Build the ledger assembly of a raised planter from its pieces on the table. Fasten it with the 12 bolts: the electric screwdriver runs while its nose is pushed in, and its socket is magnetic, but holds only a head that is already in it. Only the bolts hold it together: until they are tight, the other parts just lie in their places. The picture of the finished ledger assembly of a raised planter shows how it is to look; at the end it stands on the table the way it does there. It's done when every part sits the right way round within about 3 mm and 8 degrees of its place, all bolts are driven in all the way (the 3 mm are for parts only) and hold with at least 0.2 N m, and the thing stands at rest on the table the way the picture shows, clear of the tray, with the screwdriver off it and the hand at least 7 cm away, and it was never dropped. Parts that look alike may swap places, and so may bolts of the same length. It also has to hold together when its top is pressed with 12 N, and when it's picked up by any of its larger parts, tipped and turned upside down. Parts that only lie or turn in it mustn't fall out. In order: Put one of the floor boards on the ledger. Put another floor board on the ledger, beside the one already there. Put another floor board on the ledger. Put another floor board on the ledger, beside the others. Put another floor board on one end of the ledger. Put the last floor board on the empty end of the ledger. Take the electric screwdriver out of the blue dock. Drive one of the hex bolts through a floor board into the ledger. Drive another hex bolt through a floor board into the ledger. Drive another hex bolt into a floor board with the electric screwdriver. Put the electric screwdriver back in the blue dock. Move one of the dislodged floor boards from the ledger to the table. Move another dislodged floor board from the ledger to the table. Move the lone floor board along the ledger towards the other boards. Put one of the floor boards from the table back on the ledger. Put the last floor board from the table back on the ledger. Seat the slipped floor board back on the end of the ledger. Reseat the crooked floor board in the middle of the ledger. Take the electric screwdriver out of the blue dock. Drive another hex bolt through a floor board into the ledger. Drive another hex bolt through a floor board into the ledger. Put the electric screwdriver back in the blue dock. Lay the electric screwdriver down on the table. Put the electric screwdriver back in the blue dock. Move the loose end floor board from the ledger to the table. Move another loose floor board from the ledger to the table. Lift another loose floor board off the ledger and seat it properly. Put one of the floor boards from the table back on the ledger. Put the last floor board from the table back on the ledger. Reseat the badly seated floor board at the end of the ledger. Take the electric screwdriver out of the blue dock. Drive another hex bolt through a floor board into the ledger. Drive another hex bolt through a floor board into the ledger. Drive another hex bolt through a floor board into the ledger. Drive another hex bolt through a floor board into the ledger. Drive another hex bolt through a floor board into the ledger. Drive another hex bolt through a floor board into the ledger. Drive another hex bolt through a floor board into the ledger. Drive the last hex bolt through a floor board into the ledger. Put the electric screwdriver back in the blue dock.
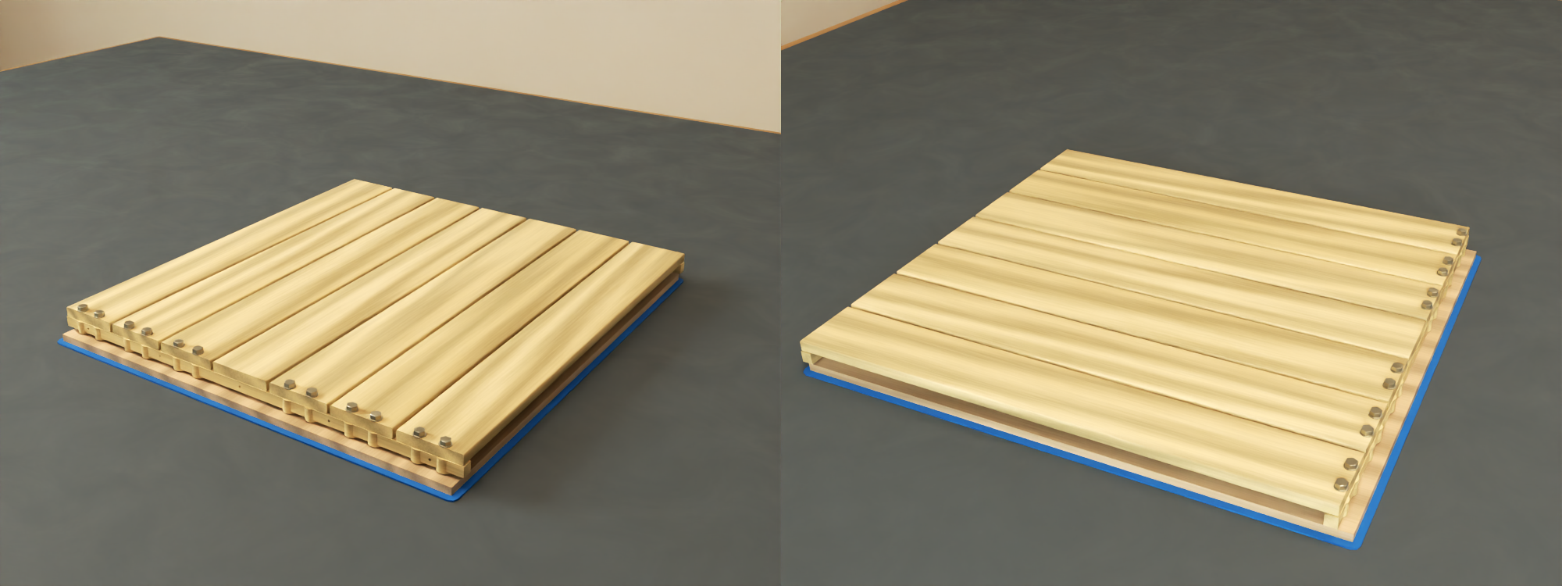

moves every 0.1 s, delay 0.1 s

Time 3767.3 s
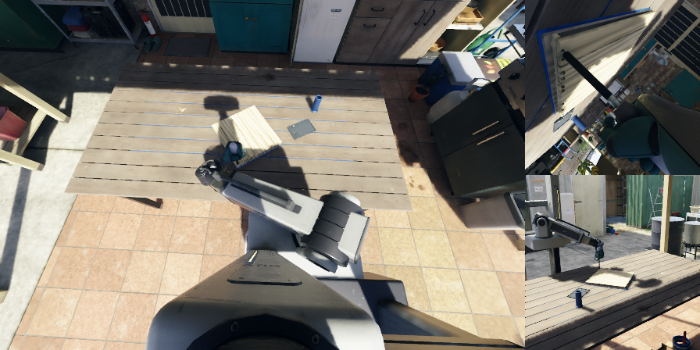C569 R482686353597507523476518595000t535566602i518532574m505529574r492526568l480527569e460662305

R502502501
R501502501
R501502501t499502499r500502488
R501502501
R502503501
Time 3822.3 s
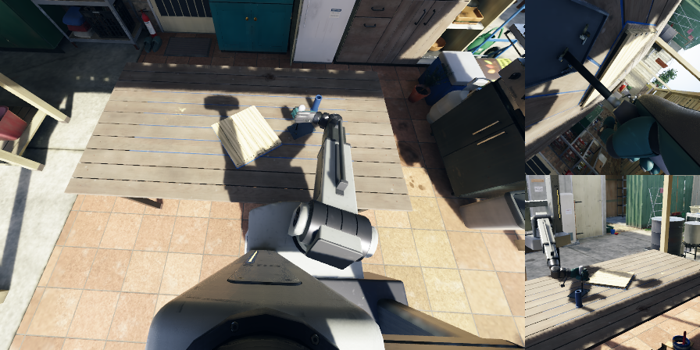C569 R543691422457505590411518457000t535566601i518532574m505529574r492526568l481527568e581669367

R500500497
R501500498
R503500498
R503500499
R503500500
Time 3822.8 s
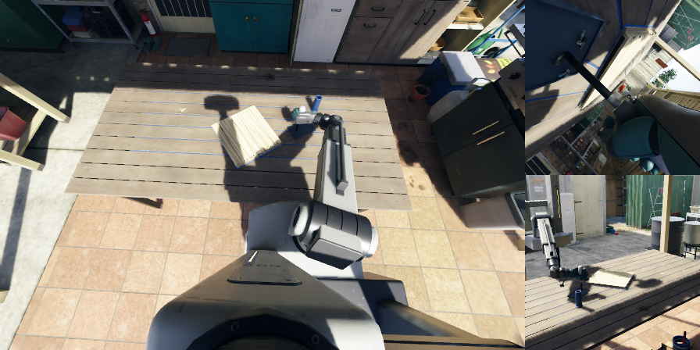C569 R543691420458505590411518457000t535566601i518532574m505529574r492526568l481527568e581669365

R502500500
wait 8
Rt499501500
hold
hold
Rl501501481
Rt499502499
hold
hold
hold
hold
hold
Rl502501480
hold
hold
hold
R501500502
hold
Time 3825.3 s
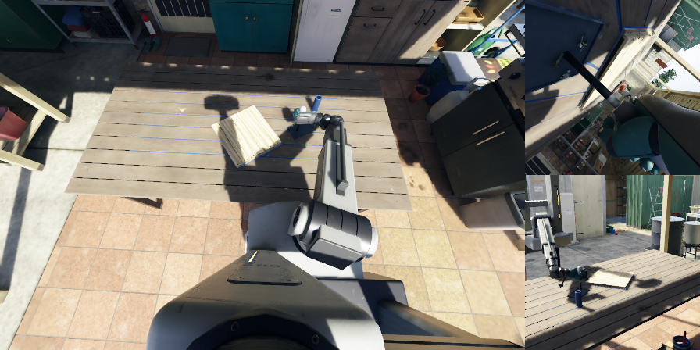C569 R544691420457505590411518457000t535565602i518532574m505529574r492526568l481528568e582669366

R502500501
R503500500
R503500500t499503498
R503500500
hold
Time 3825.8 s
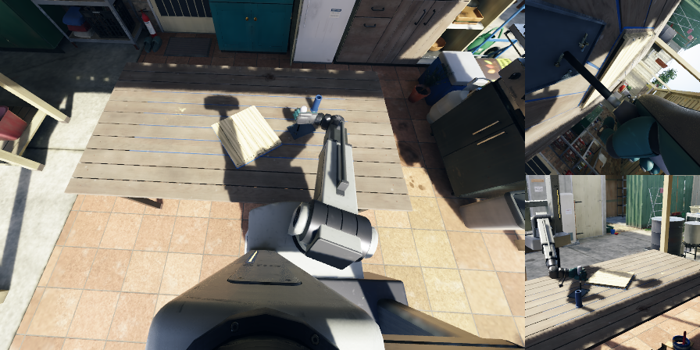C569 R545691420457505590411518457000t535565602i518532574m505529574r492526568l481528568e583669366

R502500501
R501500501
hold
Rl501500480
Rt499502499
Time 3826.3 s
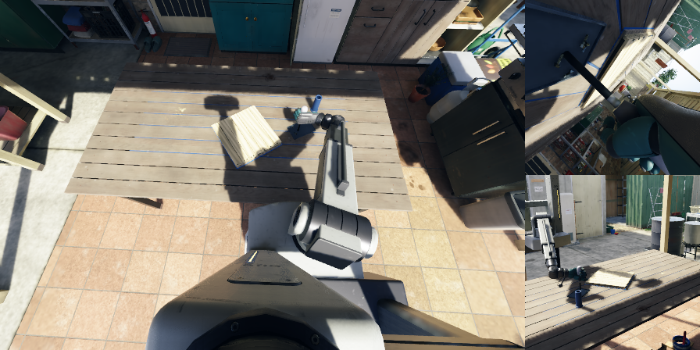C569 R545691420457505590411518457000t535565602i518532574m505529574r492526568l481528568e583669366

hold
hold
Rl502501480
hold
hold
hold
hold
hold
hold
Rt498502499
hold
hold
hold
hold
hold
Rt499501500
hold
hold
Rt499502499
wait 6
R502501501
R503502501
R503502501
R503502501t499502498
R503502501
R503501500
